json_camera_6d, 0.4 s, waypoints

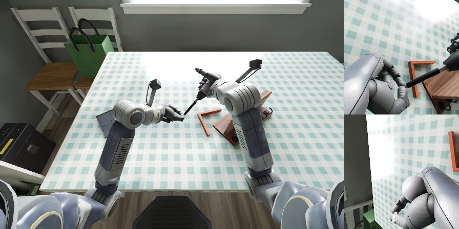R 111 -160 555, -62 -62 48, 49 17 85, 0, tips 16 22 124, 21 27 114, 6 42 76, -10 38 75, -22 36 73. L 46 9 562, 88 34 34, 19 41 -89, 0, tips 18 -38 106, 19 -50 108, 7 -44 66, -10 -42 59, -22 -41 54. Base. Head 0 53. Camera 598, 0 -60 -80
{"right": {"position": [0.111, -0.160, 0.555], "rotation": [0.616, -0.762, -0.199, 0.490, 0.172, 0.855], "gripper": 0.000, "thumb": [0.016, 0.022, 0.124], "index": [0.021, 0.027, 0.114], "middle": [0.006, 0.042, 0.076], "ring": [-0.010, 0.038, 0.075], "little": [-0.022, 0.036, 0.073]}, "left": {"position": [0.046, 0.009, 0.562], "rotation": [0.444, -0.846, -0.295, 0.190, 0.411, -0.892], "gripper": 0.000, "thumb": [0.018, -0.038, 0.106], "index": [0.019, -0.050, 0.108], "middle": [0.007, -0.044, 0.066], "ring": [-0.010, -0.042, 0.059], "little": [-0.022, -0.041, 0.054]}, "base": [0.000, 0.000, 0.000], "head": [0.000, 0.925]}

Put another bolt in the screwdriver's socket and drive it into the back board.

{"right": {"position": [0.110, -0.160, 0.556], "rotation": [0.615, -0.764, -0.197, 0.491, 0.176, 0.853], "gripper": 0.000, "thumb": [0.022, 0.045, 0.118], "index": [0.025, 0.010, 0.098], "middle": [0.006, 0.043, 0.073], "ring": [-0.010, 0.040, 0.066], "little": [-0.021, 0.039, 0.060]}, "left": {"position": [0.046, 0.009, 0.561], "rotation": [0.444, -0.846, -0.295, 0.191, 0.411, -0.891], "gripper": 0.000, "thumb": [0.018, -0.042, 0.104], "index": [0.020, -0.048, 0.107], "middle": [0.007, -0.044, 0.067], "ring": [-0.010, -0.041, 0.059], "little": [-0.021, -0.040, 0.054]}, "base": [0.000, 0.000, 0.000], "head": [-0.001, 0.925]}
